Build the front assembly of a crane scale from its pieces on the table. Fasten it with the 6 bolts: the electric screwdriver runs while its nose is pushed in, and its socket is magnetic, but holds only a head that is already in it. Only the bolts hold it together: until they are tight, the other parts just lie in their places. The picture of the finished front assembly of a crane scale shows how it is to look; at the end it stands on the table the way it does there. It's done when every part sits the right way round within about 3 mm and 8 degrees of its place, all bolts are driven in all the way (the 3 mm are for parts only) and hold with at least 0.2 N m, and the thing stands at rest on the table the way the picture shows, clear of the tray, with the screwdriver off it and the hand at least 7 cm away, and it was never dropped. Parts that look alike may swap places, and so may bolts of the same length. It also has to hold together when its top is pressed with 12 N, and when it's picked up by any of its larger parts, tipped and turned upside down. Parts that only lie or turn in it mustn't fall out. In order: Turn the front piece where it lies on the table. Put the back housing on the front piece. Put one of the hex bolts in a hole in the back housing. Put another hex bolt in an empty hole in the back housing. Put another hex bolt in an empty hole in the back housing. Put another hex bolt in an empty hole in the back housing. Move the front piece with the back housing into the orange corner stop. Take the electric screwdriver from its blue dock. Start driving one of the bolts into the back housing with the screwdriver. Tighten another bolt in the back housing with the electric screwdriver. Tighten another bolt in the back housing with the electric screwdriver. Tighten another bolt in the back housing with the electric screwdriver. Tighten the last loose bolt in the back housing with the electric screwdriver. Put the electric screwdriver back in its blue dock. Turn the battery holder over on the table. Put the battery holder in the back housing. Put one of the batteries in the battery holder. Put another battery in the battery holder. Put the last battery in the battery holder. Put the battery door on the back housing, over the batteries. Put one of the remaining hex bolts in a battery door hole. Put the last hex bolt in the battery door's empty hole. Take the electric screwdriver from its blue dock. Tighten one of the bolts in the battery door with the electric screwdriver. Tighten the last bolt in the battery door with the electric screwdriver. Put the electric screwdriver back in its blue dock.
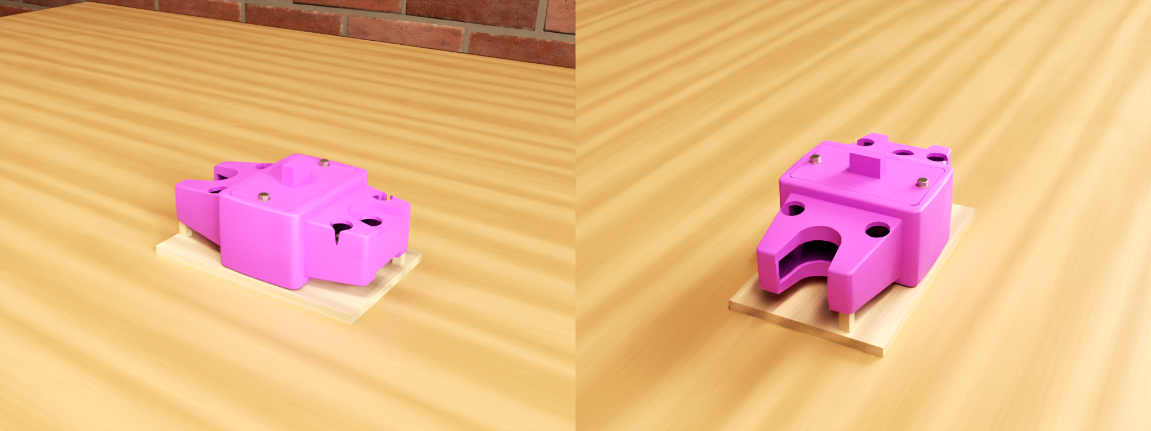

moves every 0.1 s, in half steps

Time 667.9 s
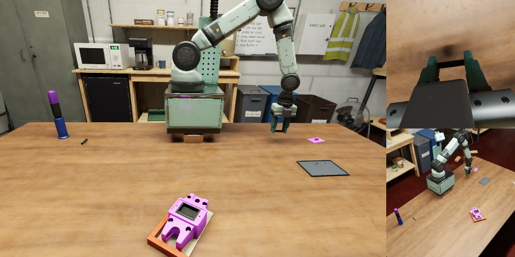C523 R606588454500600501400500500043e573455464

R432482424501510502500
R430484424499510503500
R429486427499510503500
R429486427501510502500
R428486425501510502500
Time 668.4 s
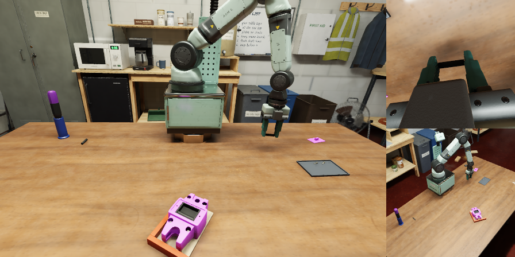C523 R585583432499600501401499510043e564448447

R430488424501510502500
R430490424501510502500
R430490422500512500500
R432490424498512501500
R434488423499510503500
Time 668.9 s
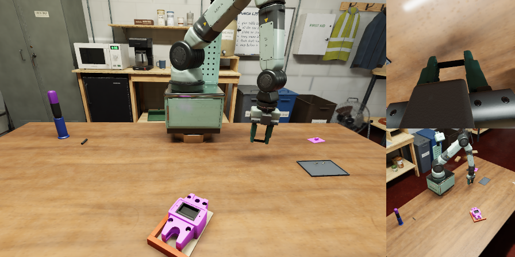C523 R567580411498600501402498520043e552444431

R432488422501510502500
R434492423501512502500
R434496423501512502500
R433500419499510503500
R431500420498510501500
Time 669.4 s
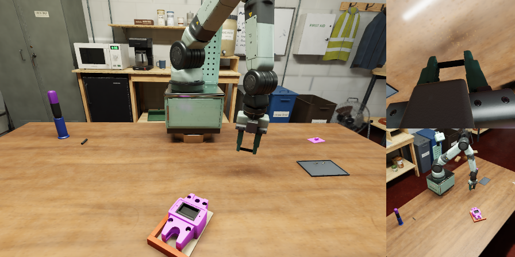C523 R550579391497600502404497529043e540444418

R432498422500510500500
R427498421501510502500
R425500422499510503500
R426502424498510501500
R427504425500510500500
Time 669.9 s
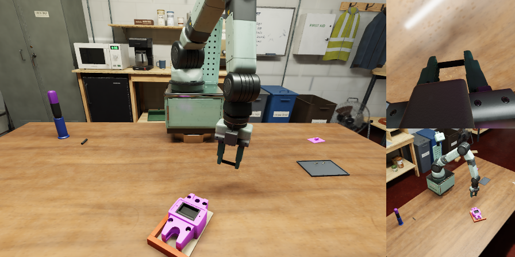C523 R531579370497600502407496538043e527447407

R427504425501510502500
R428506425501508502500
R429506420498508501500
R431508420498508501500
R439512424498506501500e456538462
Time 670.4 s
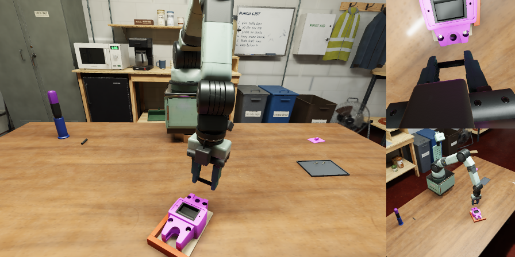C523 R512580349496600502411496545043e515455397

R450516432500506500500
R460520444
R472524461498502501500
R479526475499502503500
R490514489
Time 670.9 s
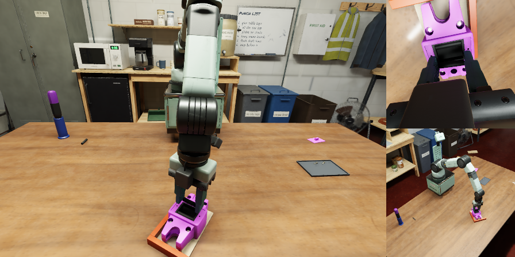C523 R504586338496600503412495547043e509465389

hold
R500500500
hold
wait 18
R501502502
R501506502
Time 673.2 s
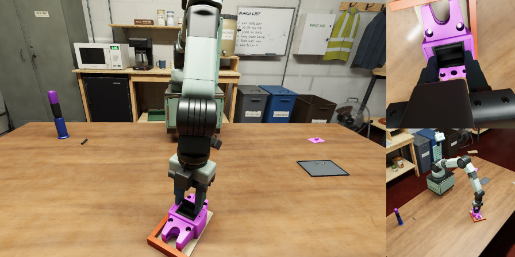C523 R504587338496600502412495547043e509465389

R501508502
R501506502
R501506502
R500506500
R500506500
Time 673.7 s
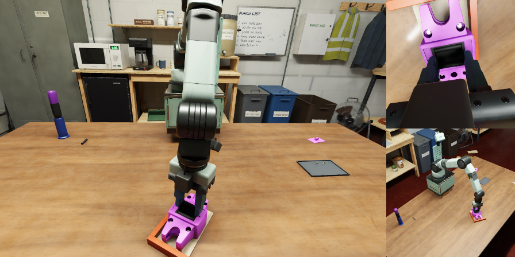C523 R504588338496600502412495547043e509466388

R498504501
R501504502
R504502499499500498500
R504502499498500494500
R500502500497500491500
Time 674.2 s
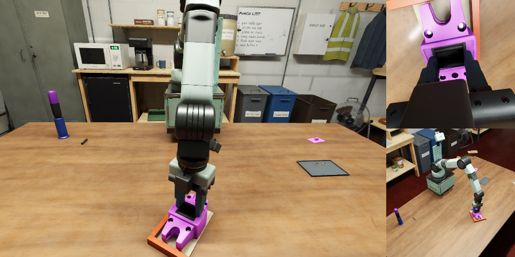C523 R504589338498600502412498547043e508467388

R501504502496500493500
R500504500
R500504500499500498500
hold
hold
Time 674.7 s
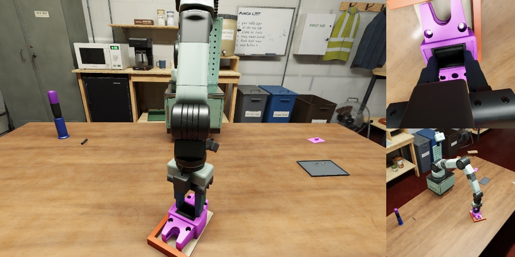C523 R504590338501600500412501547043e505466388

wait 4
R500504500500500500514
R500504500500500500505
hold
hold
hold
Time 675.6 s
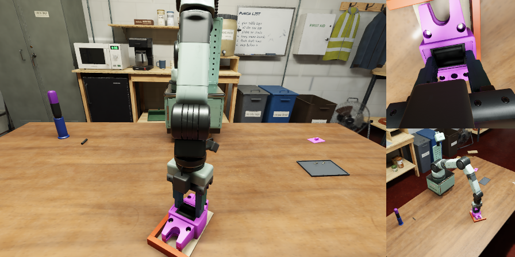C523 R504590338500600500412500548048e505466388

hold
hold
R502498499
R504490499
R504464499
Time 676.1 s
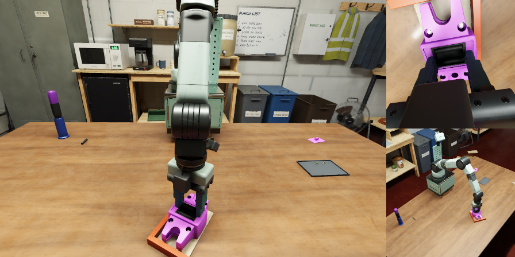C523 R504589338500600500412500547048e505466388

R504440499
R502452499
R500478500
hold
hold
hold
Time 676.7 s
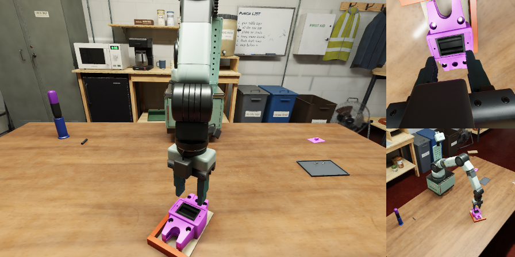C523 R505580338501600500412501547048e505460392

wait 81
R498498501500500500510
R485484513500502500500
R468468530500504500500
R446466546500508500500
R432476554500512500500
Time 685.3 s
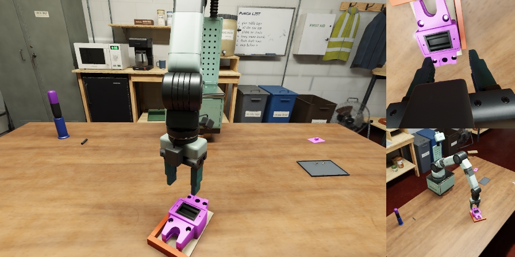C523 R500576342501600500413501549058e502453396

R423484560500514500500
R420488563500516500500
R424492563502516499500
R423494566502518499500
R421494567500518500500
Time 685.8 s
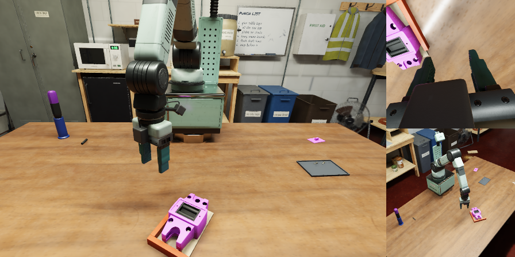C523 R478572360501600500422501562058e490445403

R421496567500518500500
R422498568501520502500
R422500570501520502500
R425500572502520499500
R426500569500522500500
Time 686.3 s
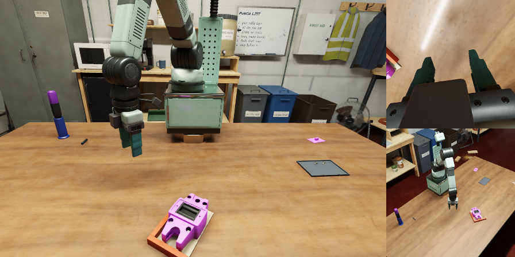C523 R457572379501600500434501575058e476440411

R424500563500522500500
R420504563500522500500
R420506565502522499500
R424508563503520501500
R419508567501522502500
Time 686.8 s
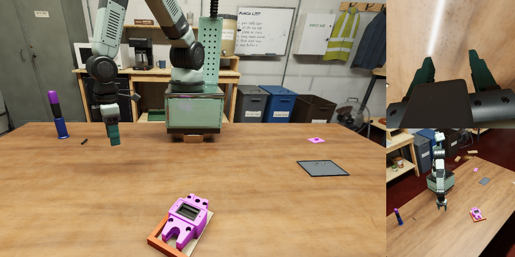C523 R436573395501600500450500587058e462440419

R421508567500522500500
R421510567500522500500
R426510563500520500500
R422510564500520500500
R422508564500520500500
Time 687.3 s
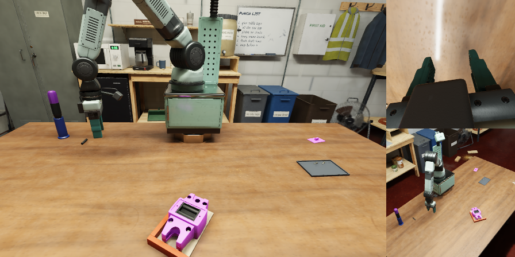C523 R415575413501600499468501595058e447443428

R425508565501520502500
R427508567501518502500
R425512572500518500500
R422516570500518500500
R427522565500516500500
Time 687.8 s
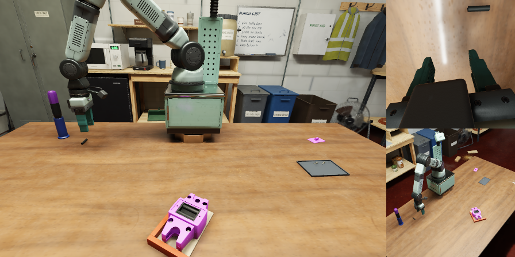C523 R397578429501600499483501599058e435448439

R427526560500514500500
R431530557501514502500
R436534553501512502500
R449540542501510502500
R467542528500506500500
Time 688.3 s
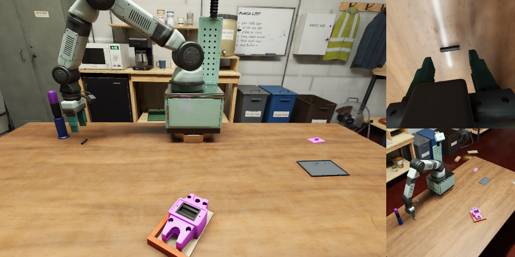C523 R378587445500600500496500600058e423459446

R484528514
hold
hold
hold
hold
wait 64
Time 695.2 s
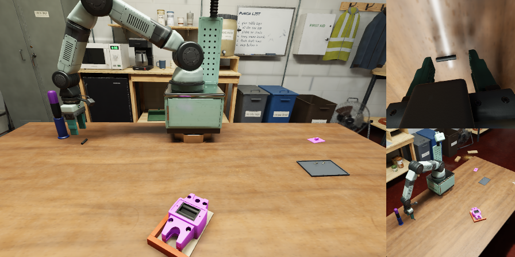C523 R376590446500600499497501600058e421463447

R513516494
R530542484
R533552480
R518542490
R504524499
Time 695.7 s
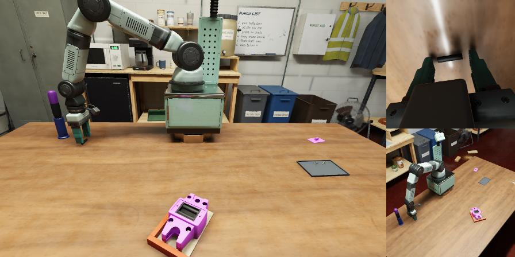C523 R381599444500600500497500600058e419467445

R500516500
hold
R500502500
R500500500500500500477
hold
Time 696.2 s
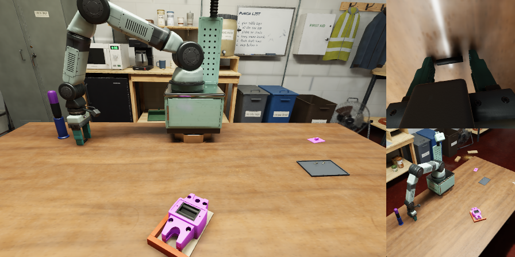C523 R381601444500600500497500600058e418469445

hold
hold
hold
hold
hold
hold
R500500500500500500504
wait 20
R508492493
R521470480
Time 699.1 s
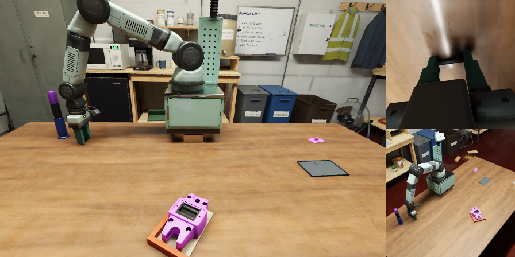C523 R382600443501600500497500600042e418468445

R540454463500496500500
R562454452500490500500
R573460442500486500500
R575466435499484498500
R575470428499484498500
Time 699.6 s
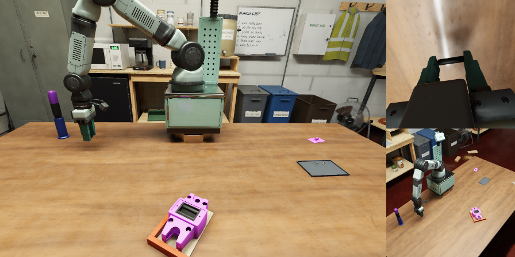C523 R398589430500600499488501599042e430455437

R573476429499482498500
R576478426499480498500
R578480430499480498500
R580482431499480498500
R582486430499478498500
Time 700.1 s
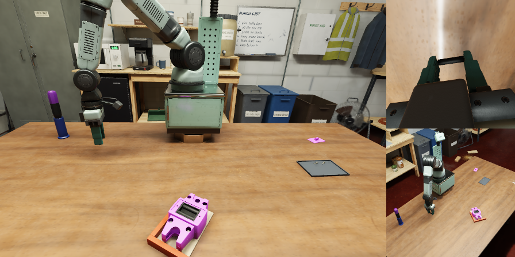C523 R418583411501600499471501596042e444448425

R578488432499478498500
R577486428499476498500
R578484423497476499500
R579490427497476499500
R580494431499476498500
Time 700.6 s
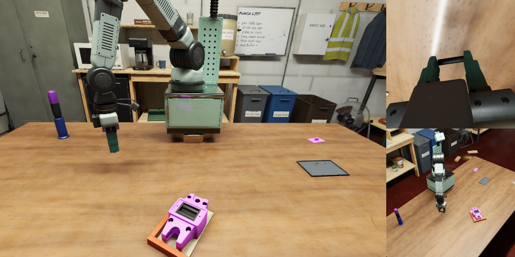C523 R439580392503600499451503587042e459445414

R578494432499476498500
R581494428497476499500
R580496431497478499500
R583496428498478501500
R581496428500476500500
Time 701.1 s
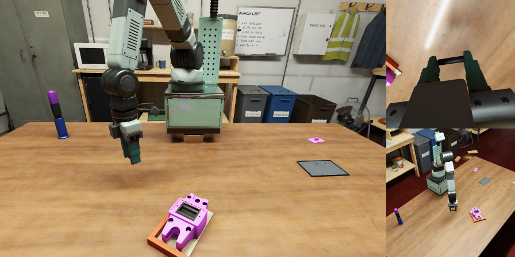C523 R461579374504600498434504575042e475446405

R575498428499478498500
R575498428497478499500
R580500429497480499500
R583502432497480499500
R583504432497482499500
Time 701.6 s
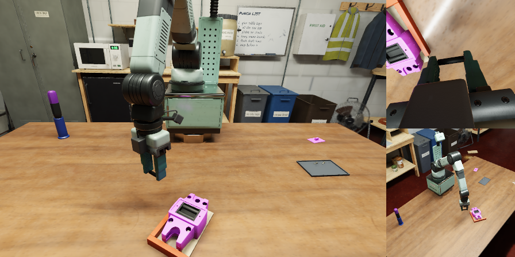C523 R482579355505600498420505560042e489450398

R586506429500482500500
R578510432500484500500
R566518438497486499500
R549526452497490499500
R535532467498494501500
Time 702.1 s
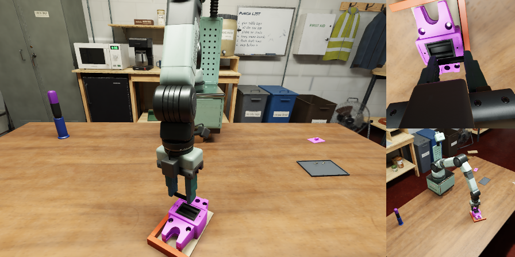C523 R500582339506600498413506549042e501460391

R519526481
R508514493499498498500
hold
R500500500500500500500
hold
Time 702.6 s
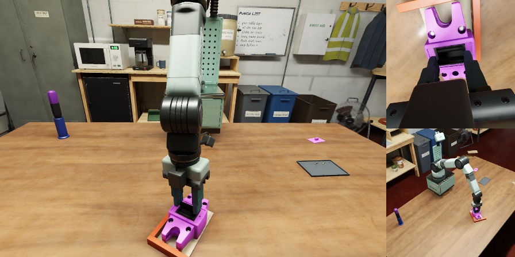C523 R503586337506600498412506548042e502464389

hold
hold
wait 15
R500502500
R500506500
R499508498
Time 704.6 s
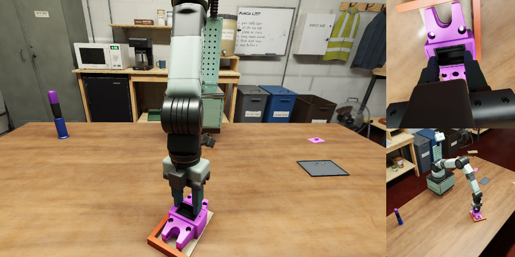C523 R503587337506600498412506548042e502464389

R499506498
R500506500
R500506500
R500506500
R501506502
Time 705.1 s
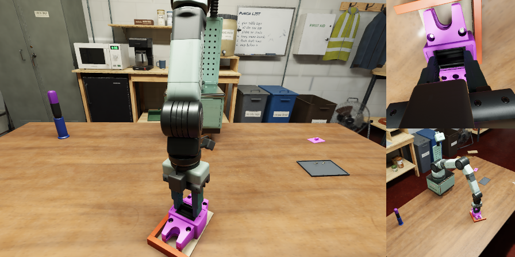C523 R503588337506600498412506548042e502465388

R499504503
hold
R497500503
R497500503501500502500
R496500501504500507500
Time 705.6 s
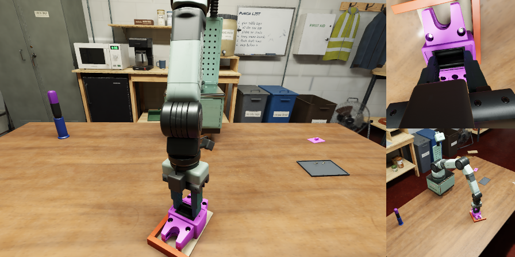C523 R503588337505600498412505548042e502465388

R497502499505500509500
R499504498503500508500
R500504500
R500506500
R499506503
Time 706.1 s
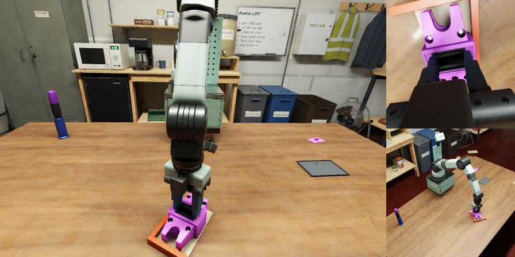C523 R503590337501600500412501548042e506467388

hold
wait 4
R499504503502500499514
R499504503502500499506
hold
hold
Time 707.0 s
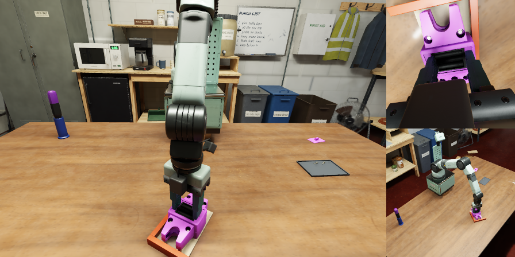C523 R502590337501600500412501548048e506467388

R503500501
R503496501
R503476501
R501446502
R501444502
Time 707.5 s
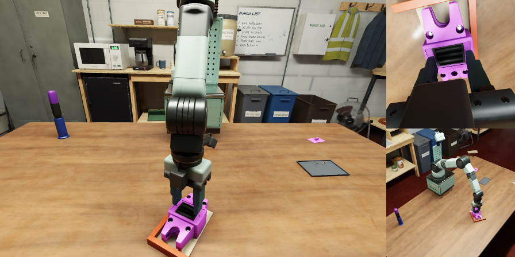C523 R503586337501600501412501548048e506463390

R501470502
R500494500
hold
hold
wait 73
R503498501500500500478
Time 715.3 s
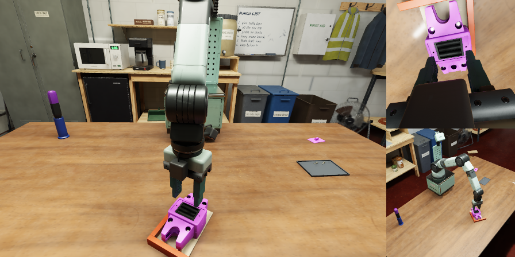C523 R503580338501600500412501548048e506460391

R516484511
R536470526500502500500
R556466542500506500500
R568474557500508500500
R576484563500508500500
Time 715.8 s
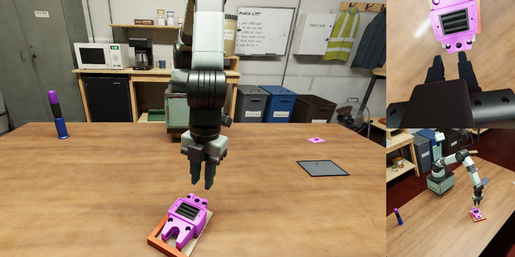C523 R513574346501600500414501551026e513452398

R580492564500508500500
R579494564500510500500
R577492565500510500500
R579492564500510500500
R575494561502512499500
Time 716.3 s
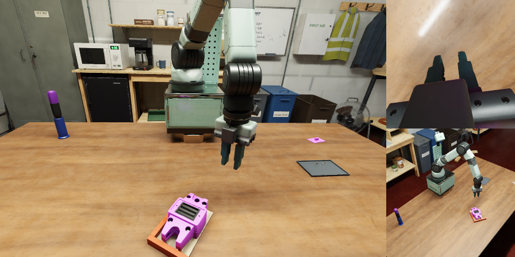C523 R534572363501600500419501558026e527445408

R578498563502512499500
R581500566500512500500
R579504566500512500500
R577504567500512500500
R576504563500514500500
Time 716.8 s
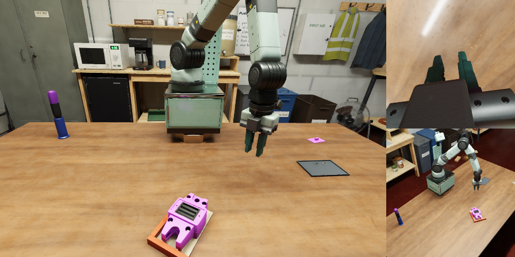C523 R555572381501600500426500567026e541443420

R577506565500514500500
R579508564502514499500
R580508562502512499500
R580506562500512500500
R580504564500514500500
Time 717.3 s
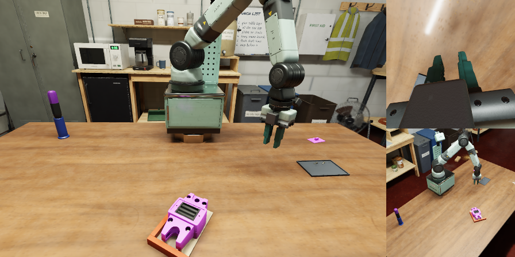C523 R575574398500600500435500576026e554445433

R579504564500514500500
R581506566500514500500
R579508564500514500500
R581508566499512498500
R580508564499512498500
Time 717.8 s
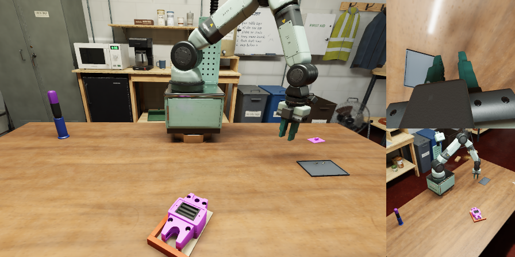C523 R597576415500600500445500583026e566449449

R582508563500512500500
R582510563500512500500
R581514566500512500500
R579516566500512500500
R577518567500512500500
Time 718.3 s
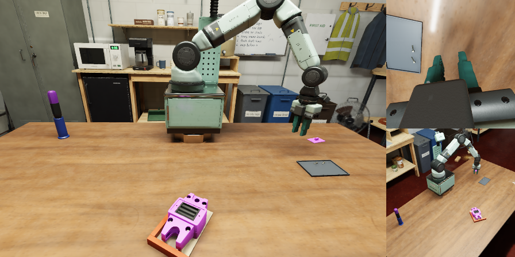C523 R616578431500600500454500589026e575458464

R579518566499512498500
R580518564499510498500
R582520568502510499500
R576520563500510500500
R575526561499508498500
